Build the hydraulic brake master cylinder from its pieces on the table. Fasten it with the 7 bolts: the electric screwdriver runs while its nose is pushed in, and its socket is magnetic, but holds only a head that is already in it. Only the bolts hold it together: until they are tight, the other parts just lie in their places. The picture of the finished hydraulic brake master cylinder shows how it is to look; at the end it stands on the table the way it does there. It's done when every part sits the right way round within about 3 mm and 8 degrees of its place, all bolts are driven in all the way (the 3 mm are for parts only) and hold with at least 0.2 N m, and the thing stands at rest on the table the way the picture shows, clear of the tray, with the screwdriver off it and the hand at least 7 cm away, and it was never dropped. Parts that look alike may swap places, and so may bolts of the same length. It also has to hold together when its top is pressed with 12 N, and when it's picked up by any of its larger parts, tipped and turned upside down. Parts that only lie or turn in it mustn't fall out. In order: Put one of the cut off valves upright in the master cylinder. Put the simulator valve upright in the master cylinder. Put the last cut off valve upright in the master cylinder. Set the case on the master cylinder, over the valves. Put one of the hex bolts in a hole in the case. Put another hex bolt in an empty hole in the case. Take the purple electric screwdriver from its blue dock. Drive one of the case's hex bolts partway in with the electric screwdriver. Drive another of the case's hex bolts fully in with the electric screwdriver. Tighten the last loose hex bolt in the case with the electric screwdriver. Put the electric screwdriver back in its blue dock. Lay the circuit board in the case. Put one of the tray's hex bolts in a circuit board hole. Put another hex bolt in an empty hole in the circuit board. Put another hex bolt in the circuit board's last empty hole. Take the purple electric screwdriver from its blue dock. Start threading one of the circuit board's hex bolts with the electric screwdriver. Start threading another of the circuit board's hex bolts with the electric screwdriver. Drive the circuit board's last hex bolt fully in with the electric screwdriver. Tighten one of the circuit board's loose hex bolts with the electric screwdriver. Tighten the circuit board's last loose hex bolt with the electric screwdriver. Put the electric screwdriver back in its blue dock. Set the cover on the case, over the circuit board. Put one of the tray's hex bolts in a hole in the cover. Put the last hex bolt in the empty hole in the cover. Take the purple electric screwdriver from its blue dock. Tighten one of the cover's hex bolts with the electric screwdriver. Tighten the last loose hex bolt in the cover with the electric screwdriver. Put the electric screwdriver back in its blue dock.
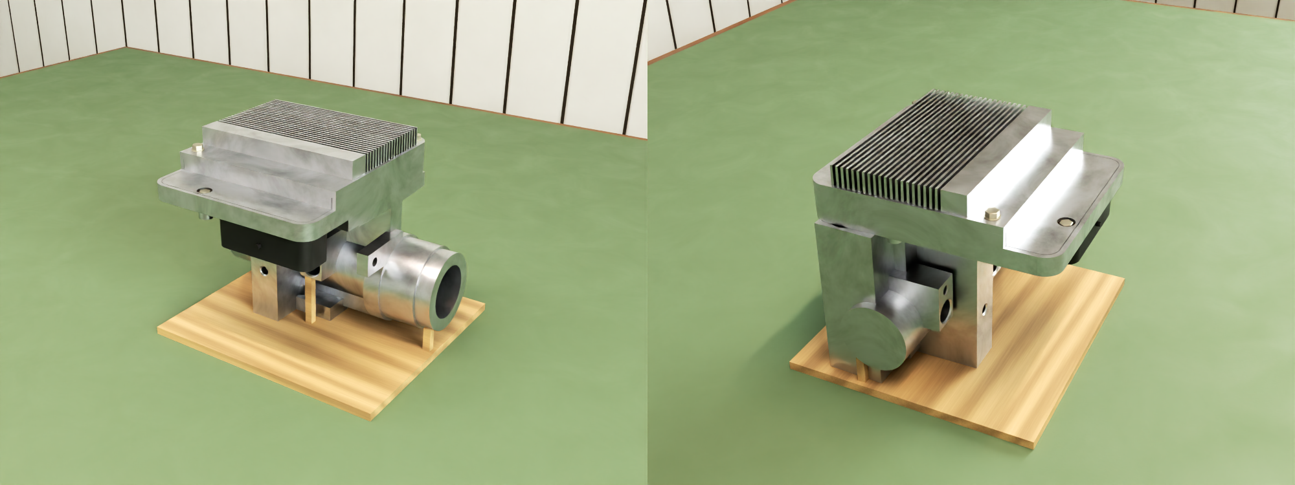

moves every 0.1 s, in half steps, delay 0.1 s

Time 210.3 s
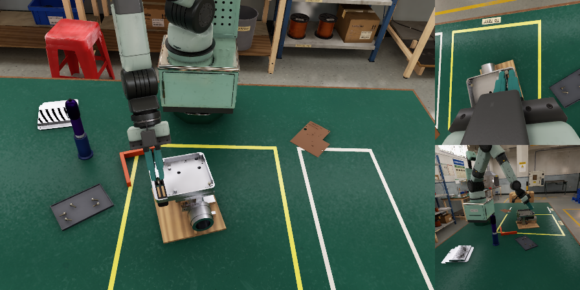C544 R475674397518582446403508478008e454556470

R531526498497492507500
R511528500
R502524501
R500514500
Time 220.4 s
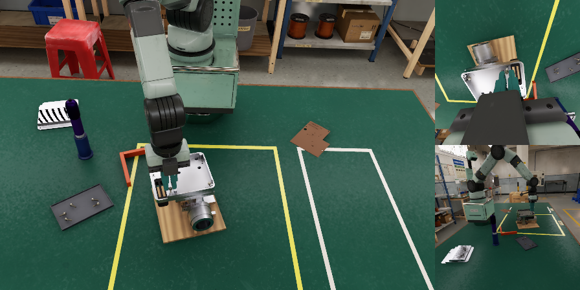C544 R480680397500600500404500473008e463566455

R517492527500454500500
R520494530500446500500
R520496530500440500500
R520498530500438500500
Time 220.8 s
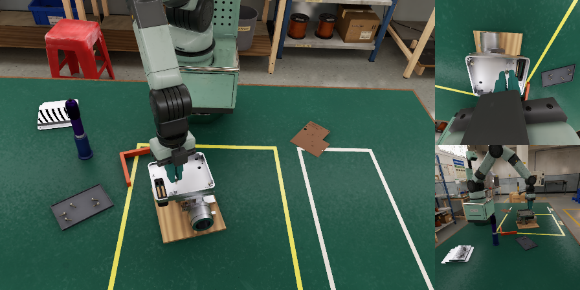C544 R483677402500600500416500445008e462563458

R518500529500440500500e485496511
R518500529500440500500
R520500530500440500500
R522500531500440500500
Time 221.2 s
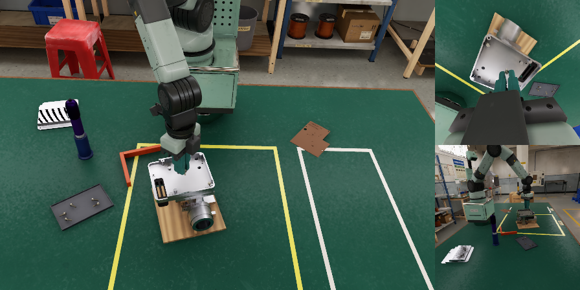C544 R487677409500600500450500413008e459562460

R522502531500442500500
R522504531500442500500
R523506534500440500500
R522506535500442500500e490502502
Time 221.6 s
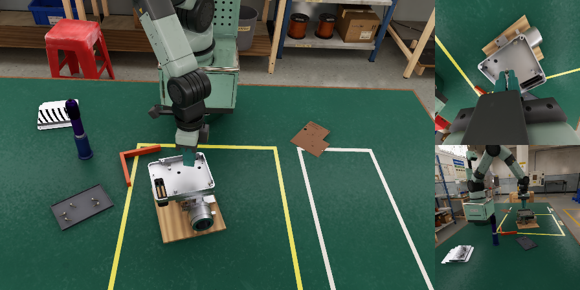C544 R492677416500600499493499400008e458561462

R521508533500456500500
R518512529502472501500
R514516519502486501500
R504518506500496500500
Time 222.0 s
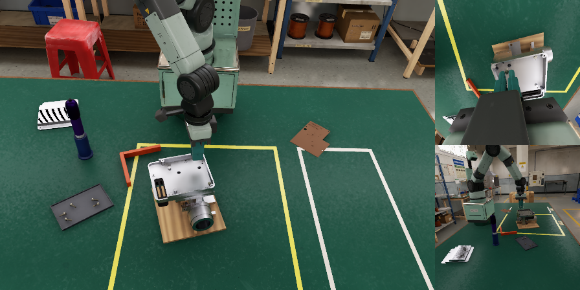C544 R496679423500600500527500404008e458561462

R500520500
R500520500
R500514500
hold
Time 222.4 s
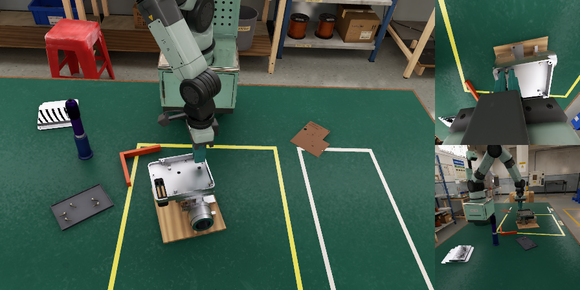C544 R497684423500600500529500404008e459563460

hold
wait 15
R500502500
R499504502
R499504502
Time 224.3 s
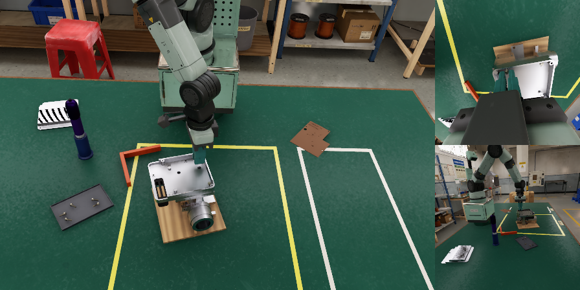C544 R497684423500600500528500404008e459563459

R499504502
hold
R502502501
R502502501
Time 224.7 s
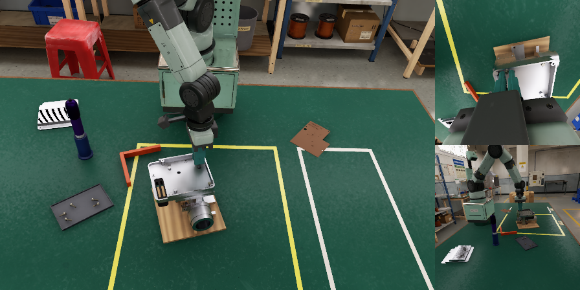C544 R497685424500600500528500404008e459563459

R499502502
hold
hold
hold
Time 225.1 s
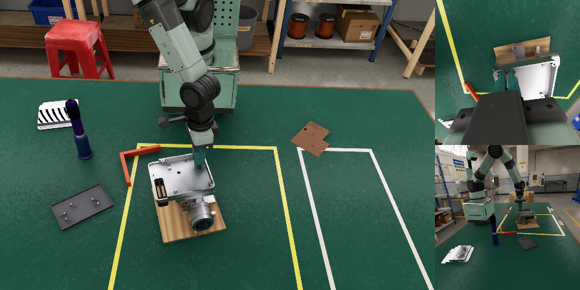C544 R497686424500600500528500404008e459563459

hold
R502500501
hold
hold
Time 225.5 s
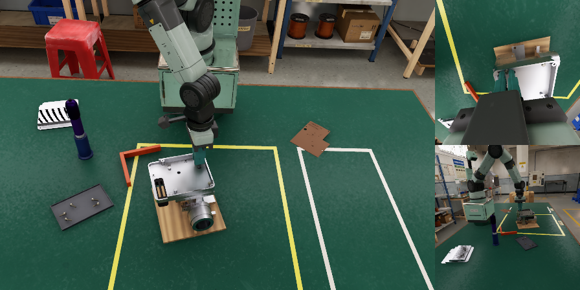C544 R497686424500600500528500404008e459563459

R500502500
R500504500
R500506500
R500506500
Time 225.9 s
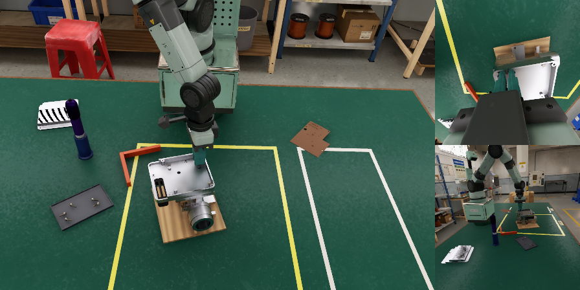C544 R497686424500600500528500404008e459564458

R500504500
R500504500
R500502500
hold
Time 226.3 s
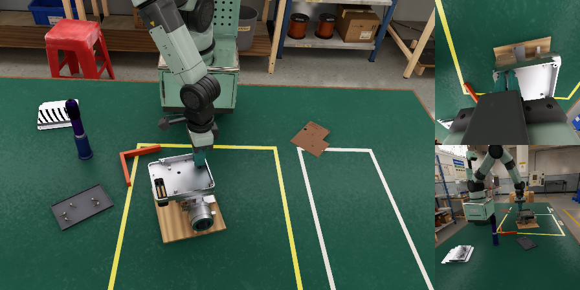C544 R497687424500600500528500404008e460564458

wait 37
R501500498
hold
R501500498
hold
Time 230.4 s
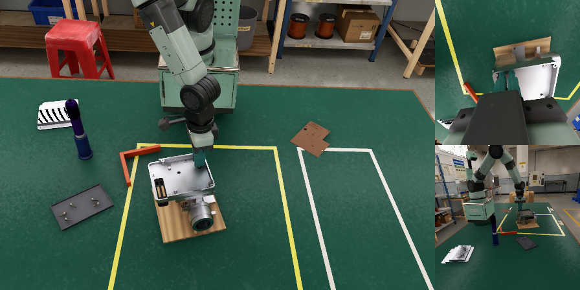C544 R497687424500600500528500404008e459564458

hold
hold
hold
hold
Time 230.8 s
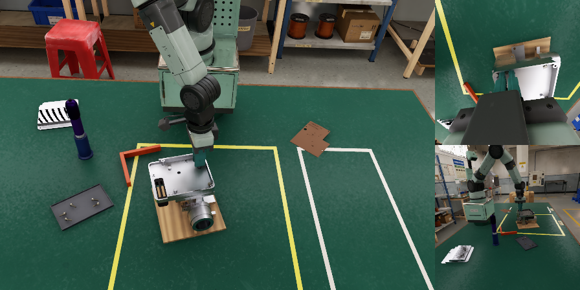C544 R497687424500600500528500404008e459564458

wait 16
R500500500500500500504
hold
hold
hold
hold
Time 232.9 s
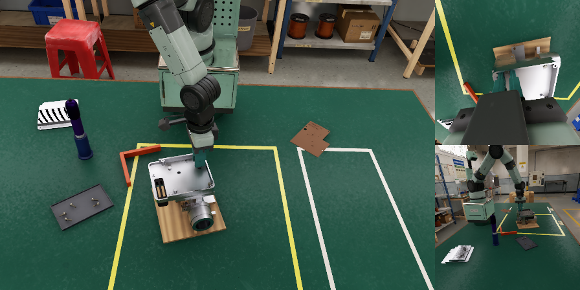C544 R497687424500600500528500404012e459564458

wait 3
R498494499
R496484498
R496476500
R496472500
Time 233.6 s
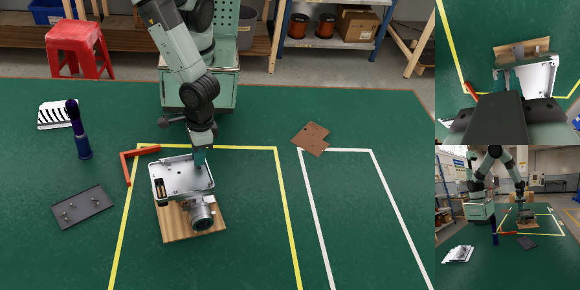C544 R497685423500600500528500404012e459564459

R496474498500500500518
R496482498
R496488498
hold
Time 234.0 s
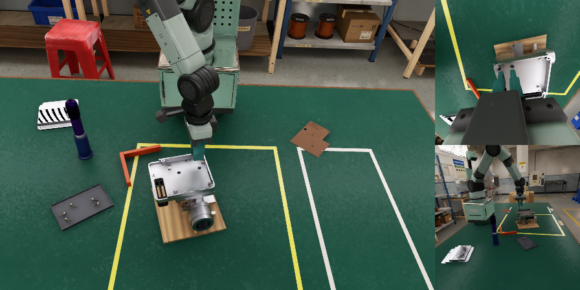C544 R496680423500600500528500404021e458561462

hold
hold
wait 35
R497488501
R492468503
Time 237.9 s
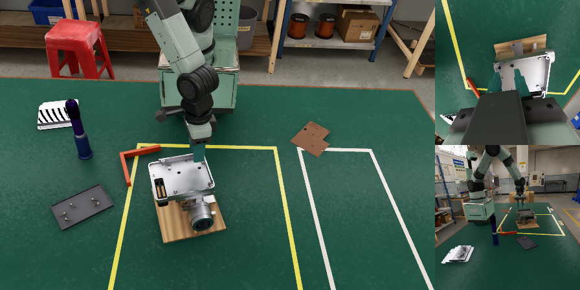C544 R496679423500600500528500404030e457560462

R475448509500512500500
R451438518500528500500
R431440525500542500504e476456577
R420448529500552500500
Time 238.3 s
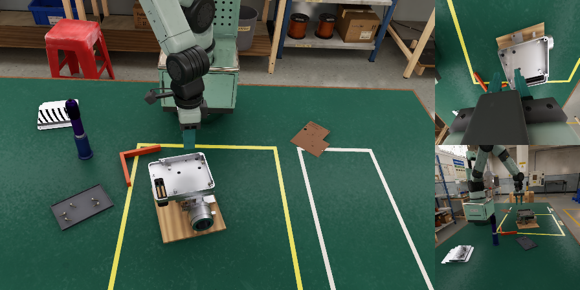C544 R488668426500600499515499401030e455553472

R417458532501560498508
R419464531501560498500
R418470530502560501505
R418476530502560501500
